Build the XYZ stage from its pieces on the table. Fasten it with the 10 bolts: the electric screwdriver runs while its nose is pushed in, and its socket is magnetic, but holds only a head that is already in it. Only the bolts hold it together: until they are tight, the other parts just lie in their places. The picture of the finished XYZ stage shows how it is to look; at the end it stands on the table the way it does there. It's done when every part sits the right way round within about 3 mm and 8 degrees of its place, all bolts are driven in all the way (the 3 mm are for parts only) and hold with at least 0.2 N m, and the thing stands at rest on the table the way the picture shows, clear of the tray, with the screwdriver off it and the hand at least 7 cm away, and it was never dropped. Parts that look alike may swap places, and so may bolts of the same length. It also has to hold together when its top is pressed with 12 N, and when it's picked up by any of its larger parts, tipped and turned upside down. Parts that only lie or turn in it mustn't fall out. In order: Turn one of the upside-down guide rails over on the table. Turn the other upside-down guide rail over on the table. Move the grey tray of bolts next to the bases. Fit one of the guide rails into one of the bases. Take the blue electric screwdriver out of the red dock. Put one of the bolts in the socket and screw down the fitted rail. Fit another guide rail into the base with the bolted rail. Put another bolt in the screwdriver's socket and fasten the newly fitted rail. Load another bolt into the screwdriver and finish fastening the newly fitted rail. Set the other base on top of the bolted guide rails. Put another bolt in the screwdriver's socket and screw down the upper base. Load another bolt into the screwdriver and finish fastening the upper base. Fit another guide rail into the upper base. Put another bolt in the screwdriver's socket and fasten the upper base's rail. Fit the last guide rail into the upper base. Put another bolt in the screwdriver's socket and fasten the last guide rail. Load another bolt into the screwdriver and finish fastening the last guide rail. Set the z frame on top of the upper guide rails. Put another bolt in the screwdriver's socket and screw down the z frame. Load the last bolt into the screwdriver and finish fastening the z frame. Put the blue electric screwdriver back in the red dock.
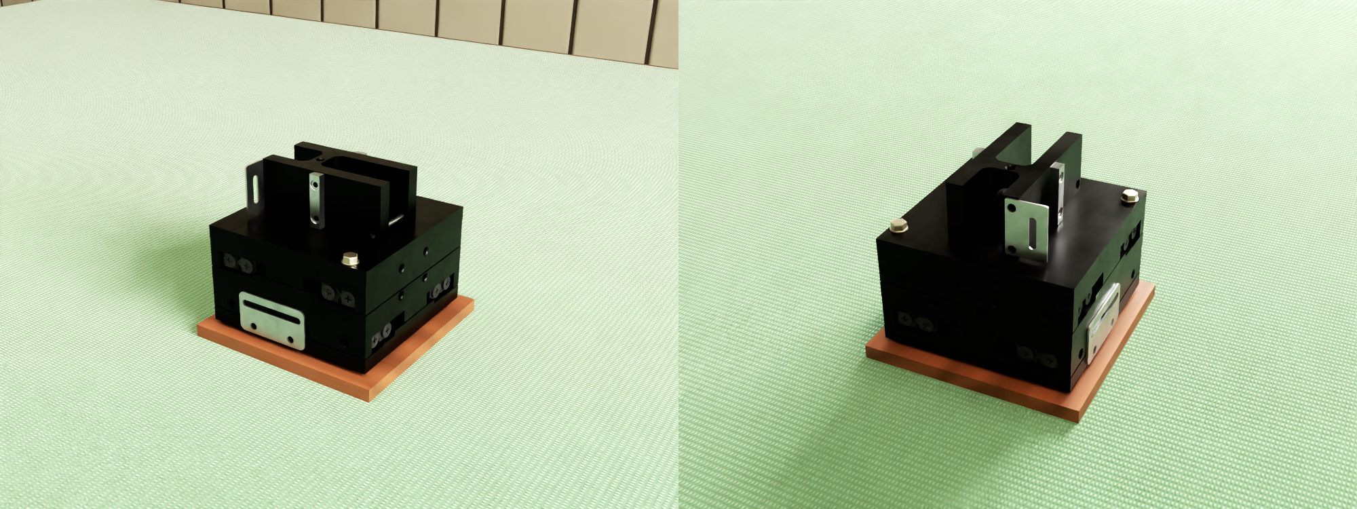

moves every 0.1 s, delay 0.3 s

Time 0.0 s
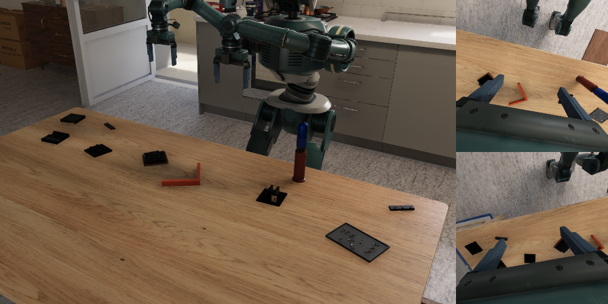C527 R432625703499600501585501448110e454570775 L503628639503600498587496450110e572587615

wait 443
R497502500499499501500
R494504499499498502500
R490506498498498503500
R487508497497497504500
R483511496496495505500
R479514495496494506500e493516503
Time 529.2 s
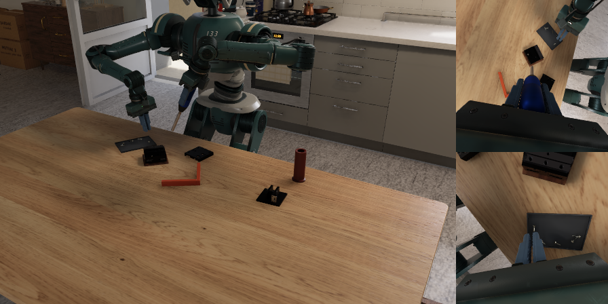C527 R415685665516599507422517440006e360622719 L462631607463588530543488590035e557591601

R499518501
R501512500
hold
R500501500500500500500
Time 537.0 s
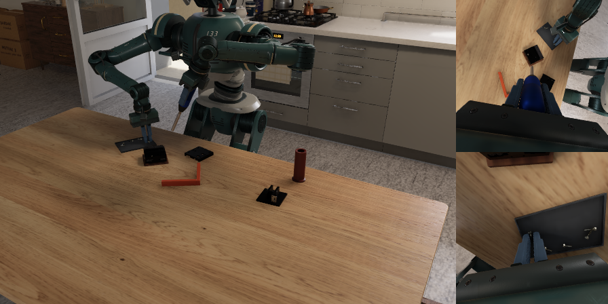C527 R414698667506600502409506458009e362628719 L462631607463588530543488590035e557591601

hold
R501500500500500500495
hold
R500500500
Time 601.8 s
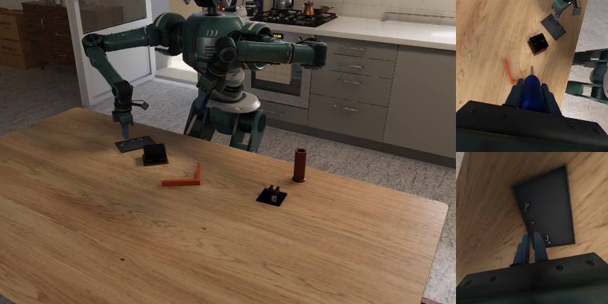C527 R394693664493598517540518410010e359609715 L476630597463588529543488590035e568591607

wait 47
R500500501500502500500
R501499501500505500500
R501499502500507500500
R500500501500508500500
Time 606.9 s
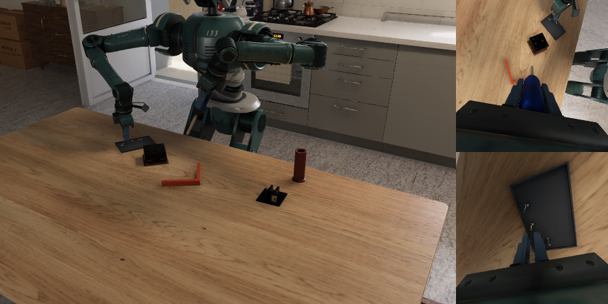C527 R394695665493598517539518410010e359610715 L476630597463588529543488590035e568591607

R500501501500507500500
hold
hold
hold
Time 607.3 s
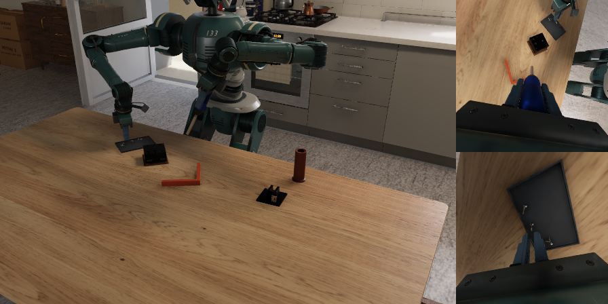C527 R394695665495598518529518406010e359611715 L476630597463588529543488590035e568591607

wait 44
R501500501
R503502501
R505503502
R506503502
R504503502
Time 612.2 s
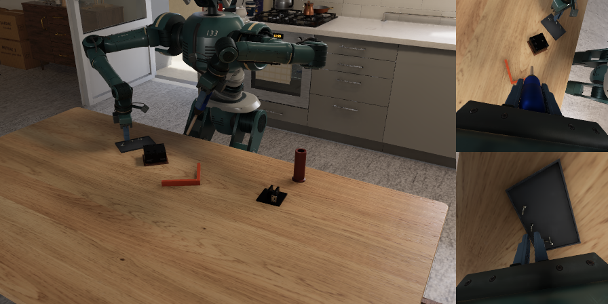C527 R395695665495598518529518406010e359611715 L476630597463588529543488590035e568591607

R502505501
R500505500
R499504500
R499503500
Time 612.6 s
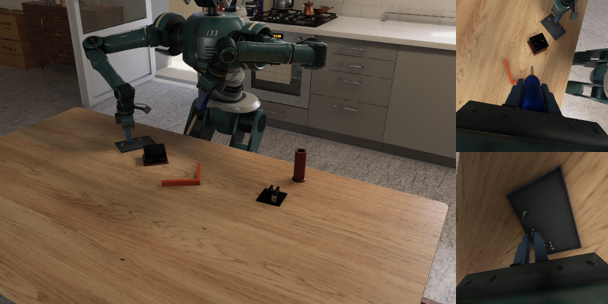C527 R396696666495598518529518406010e359612715 L476630597463588529543488590035e568591607

R500502500
R500502500
R500503500
R500500500
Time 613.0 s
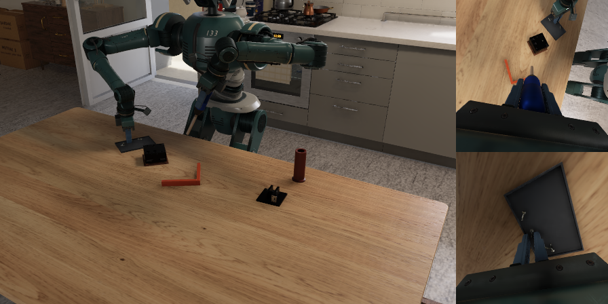C527 R396698666494598518529518406010e359613715 L477630597463588529543488590035e568591607

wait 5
R500500500500500500497
hold
hold
hold
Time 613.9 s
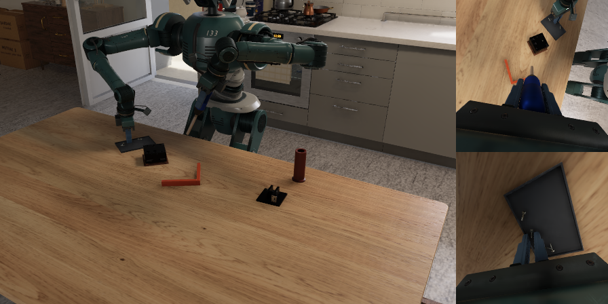C527 R396698666495598518529518406010e359613715 L476630597463588529543488590035e568591607

hold
R501500498
R501500496499500500500
R501500496496500499500
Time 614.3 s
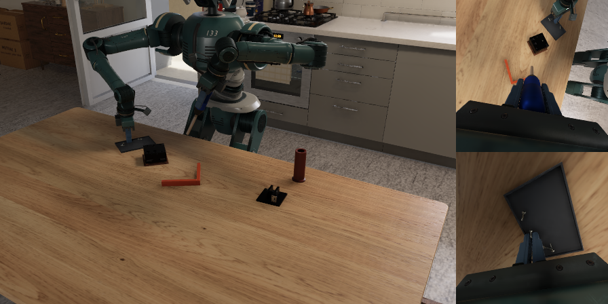C527 R396698666495598518529518406004e359613715 L476630597463588529543488590035e568591607

R501502498492500498500
R501502499489500496500
R501503500489500496500
R500503500492500498500
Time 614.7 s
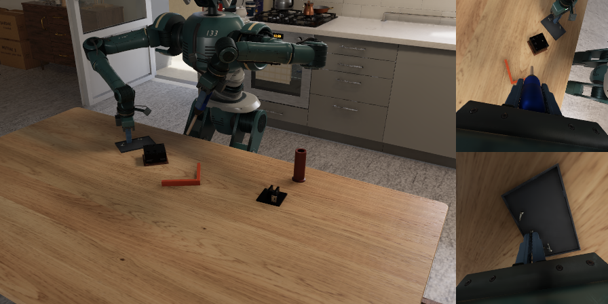C527 R397698664495599515529516406005e359613715 L477630597463588529543488590035e568591607

R500503501497500499500
hold
hold
hold
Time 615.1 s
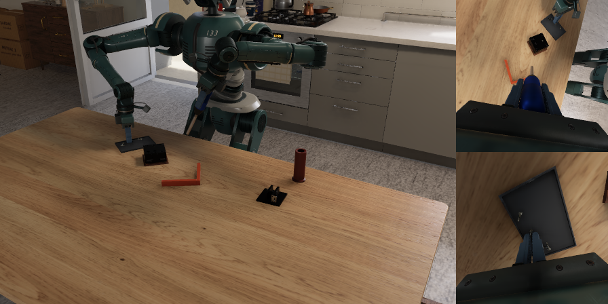C527 R397697664499600501529502404005e357613723 L477630597463588529543488590035e568591607

R500503500500500500495
hold
hold
hold
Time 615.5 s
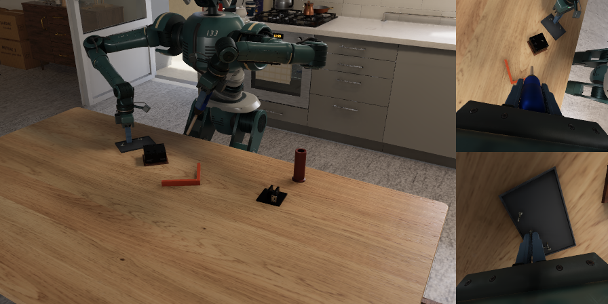C527 R397697664500600501530501404004e357613723 L477630597463588529543488590035e568591607

hold
hold
hold
hold
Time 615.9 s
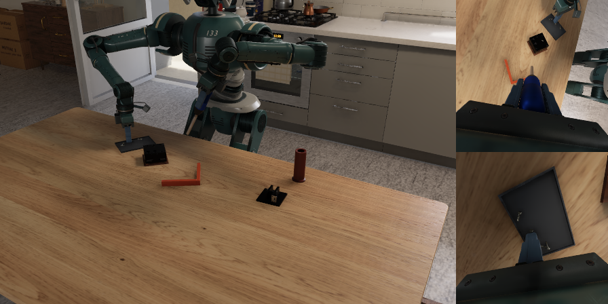C527 R397697664500600501530501404000e357613723 L477630597463588529543488590035e568591607

hold
R501504502500500500514
R501504502500500500509
hold
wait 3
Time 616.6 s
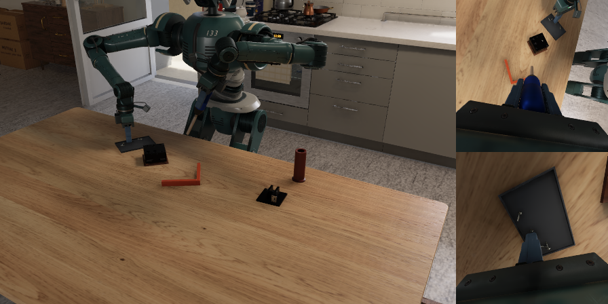C527 R397697664500600500530500404000e357613723 L477630597463588529543488590035e568591607

R500504501
hold
hold
hold
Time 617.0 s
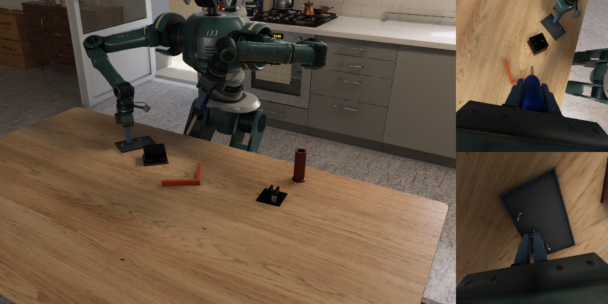C527 R397697664500600500530500404008e357613723 L477630597463588529543488590035e568591607

hold
hold
hold
hold
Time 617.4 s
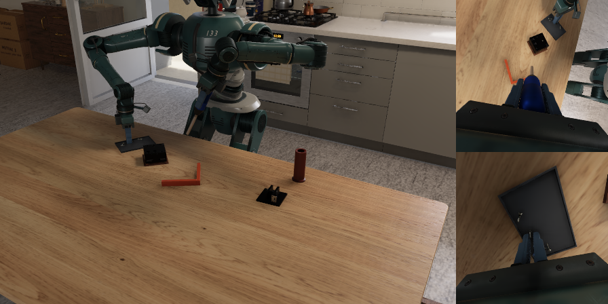C527 R397698664500600501530501404008e357613723 L476630597463588529543488590035e568591607

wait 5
R500500500500500500505
R500498500501500500500
R499496501502500500500
R497493502505500502500
R495490502509500503500
R494492501510500503497
R495495501509500503500
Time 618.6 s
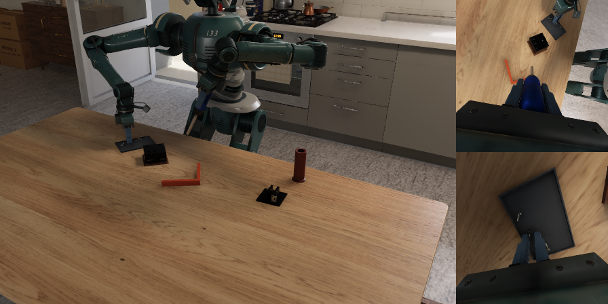C527 R396697664499600504530504405013e357612722 L476630597463588529543488590035e568591607

R497498502507500502500
hold
hold
hold
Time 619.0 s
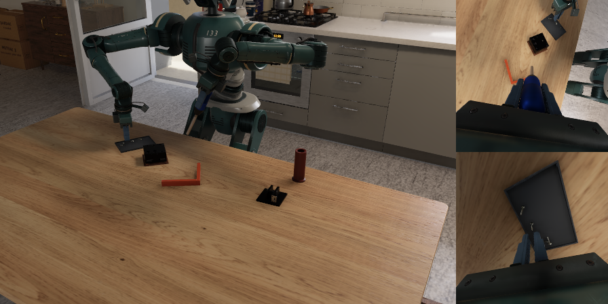C527 R394694665495598517529518406010e358611716 L476630597463588529543488590035e568591607

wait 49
R502501500
R504502500
R505503501
R506503501
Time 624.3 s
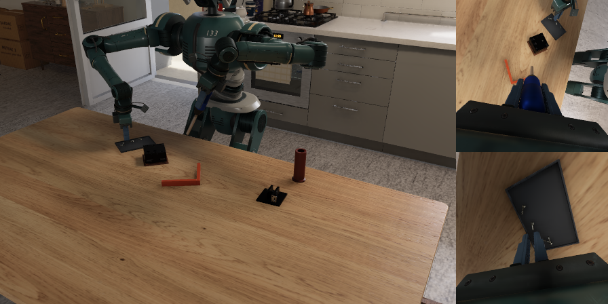C527 R394694665495598517529518406010e359611716 L476630597463588529543488590035e568591607

R506503501
R503503501
R501504500
R500504500
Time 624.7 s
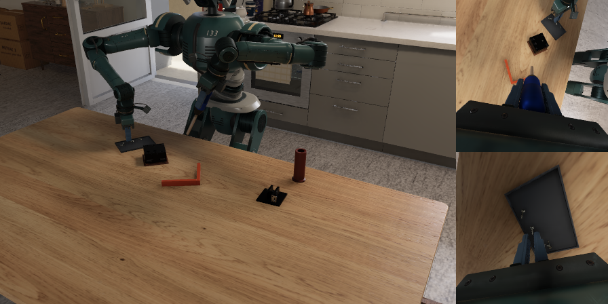C527 R397696665495598517529518406010e359612714 L476630597463588529543488590035e568591607

R500504500
R500503500
R500502500
R500502500
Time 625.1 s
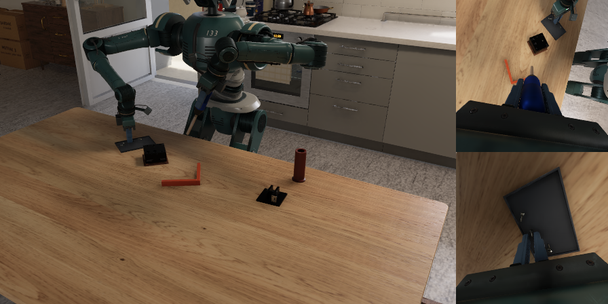C527 R397697665495598517529518406010e359613714 L476630597463588529543488590035e568591607

R500502500
R500500500
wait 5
R500500500500500500497
hold
hold
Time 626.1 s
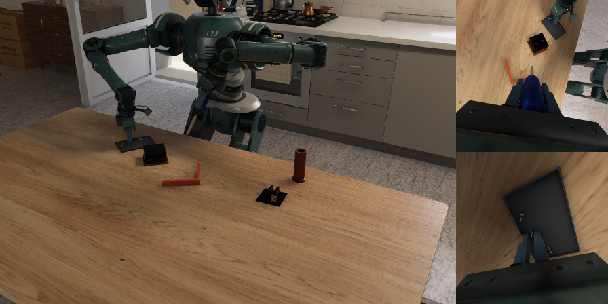C527 R397698665495598517529518406010e359613714 L476630597463588529543488590035e568591607

R500500500497500499500
R500501499493500498500
R500501500490500497500
R500502500488500497500
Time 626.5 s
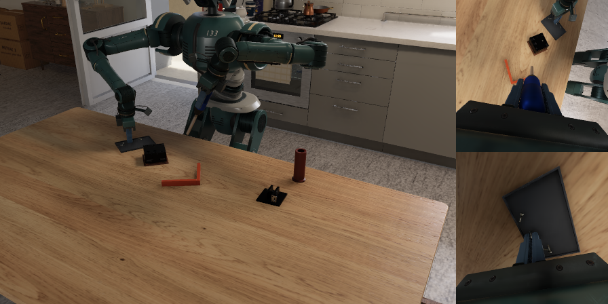C527 R397698665495598517529518406004e359613715 L476630597463588529543488590035e568591607

R500502500491500497500
hold
hold
R500500499500500500495
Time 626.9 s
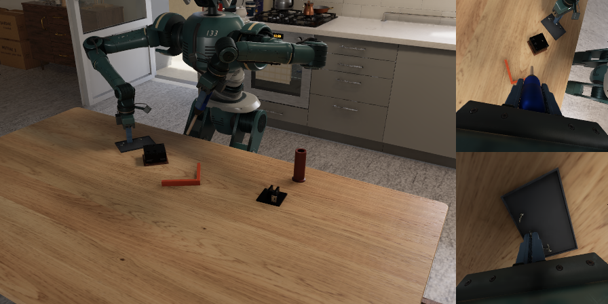C527 R397698665499600503530503405004e357613723 L476630597463588529543488590035e568591607

hold
R500500500
hold
hold
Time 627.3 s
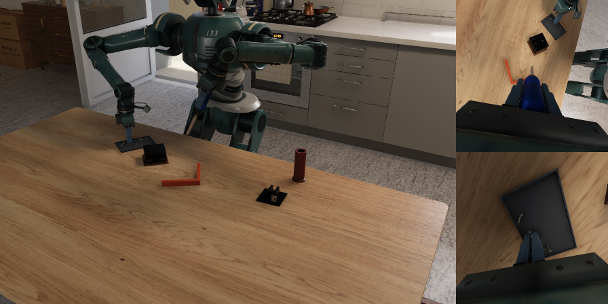C527 R397698665500600501530501405002e357613723 L476630597463588529543488590035e568591607

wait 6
R500497500 L496500503
R500492500 L489502508
R502487497499503497500 L479505516
R504484493497507492500 L469508522
R507485486495512485500 L462509526
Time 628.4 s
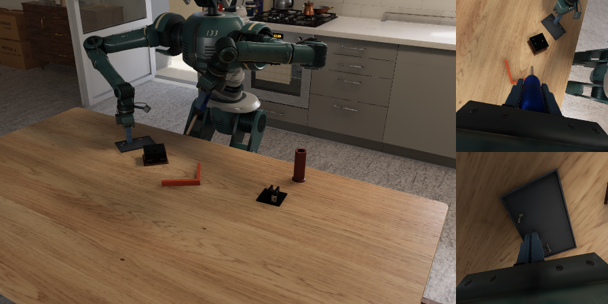C527 R397698665500600501530501405002e357613723 L476630597463588529542488590035e568591606

R510487480494518479500 L459509528
R513489477495521473500 L458509529e463493488
R515490474495522470500 L458510530
R515490473497522468500 L459510530
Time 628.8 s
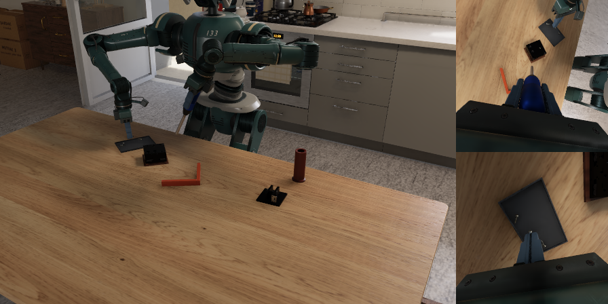C527 R399691660515599495516493402002e356612728 L462634607463588529543488590035e555590601

R514489474499521468500 L460512529
R513488475501519468500 L460511527e456496496
R512489477503517469500 L461510527
R509491482503512475500 L468507522
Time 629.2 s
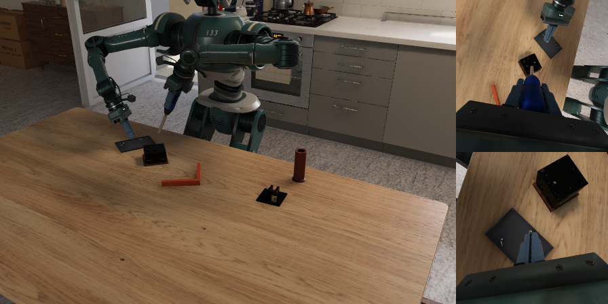C527 R405687651547586482484488402002e357616731 L446638618463588529543488590035e543588597

R507493487502508482500 L478506516
R504495493501504491500 L488503508
R502498498500502497500
hold
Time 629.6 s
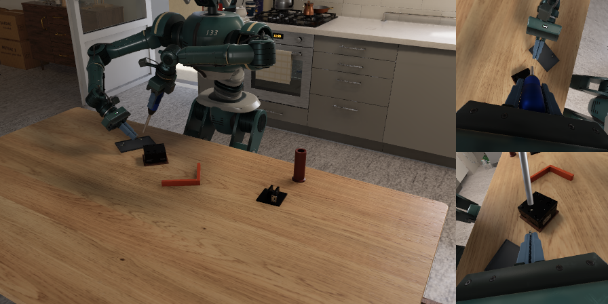C527 R409682641575559469458506409002e359625730 L429643630463588529543488590035e522587597

hold
L500499500
hold
hold
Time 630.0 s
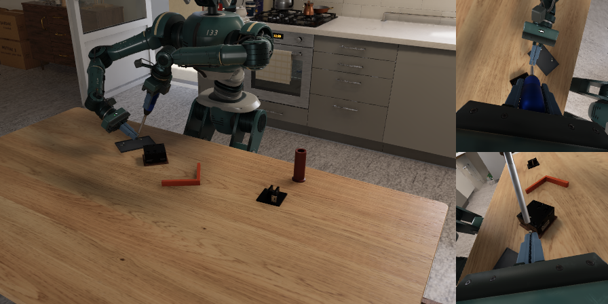C527 R410681640577555467456508411002e360625730 L427644631463588529543488590035e521588597

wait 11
L499500501
L495504503
L493507504
L495506503
R500499500 L498503501
L499502501
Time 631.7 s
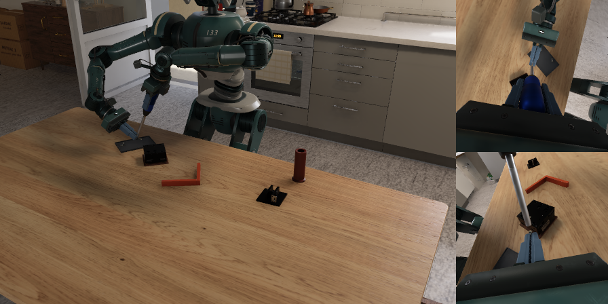C527 R410681640577555467456508411002e360625730 L425646632463588529543488590035e519588597

L499501501498504502500
L498501501493516505500
L499501501489526508500e498502500
L500501501487529509500
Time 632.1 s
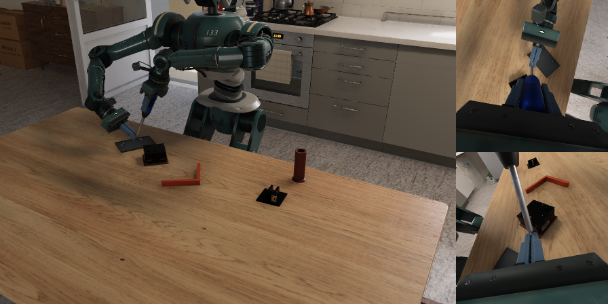C527 R410681640577555467456509411002e360625730 L424647632463588529545489589035e518589597

L501501501487529509500
L501501500487530509500
L500501500487530509500
L499500500487530509500
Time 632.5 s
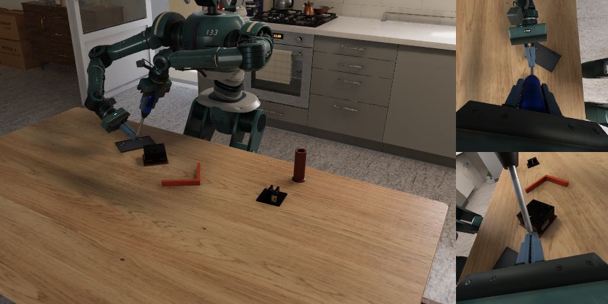C527 R410682640577555467456508411002e360625730 L425647633464589528572508568035e518590597

L499501500487530509500
L499501501487530509500
L499501501487530510500
L500500501487530510500
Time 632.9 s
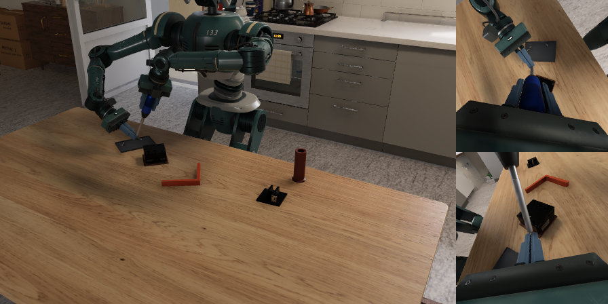C527 R410681640577555467456508411001e360625730 L425648632465589527593530522035e518593596

L500500501487530509500e500502500
L500501501487529509500
L499501500489525508500
L499501500494514505500
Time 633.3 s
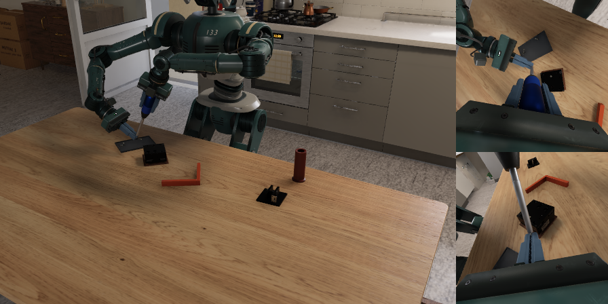C527 R410681640577555467456508411001e360625730 L425648632464590525587542474035e518595596

L499501500
hold
hold
hold
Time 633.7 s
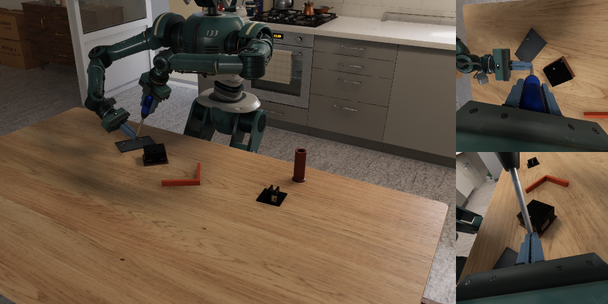C527 R410682640577555467456508411002e359625730 L425648632464590524575544451035e518596596

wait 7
L499500500
R501499499500500499514 L500500500
R501499499500500499507
L500499500
L500499500500500500500
hold
L500499500
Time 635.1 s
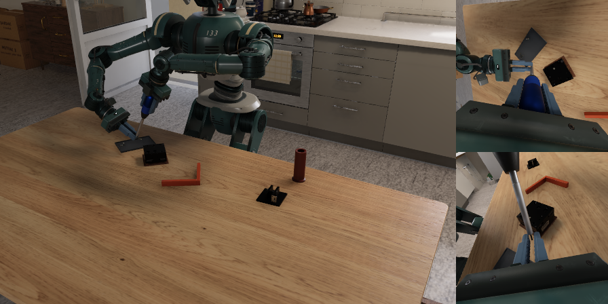C527 R410681639577555467456509411008e360626730 L425649632464590524575544451035e518596596

hold
hold
hold
hold
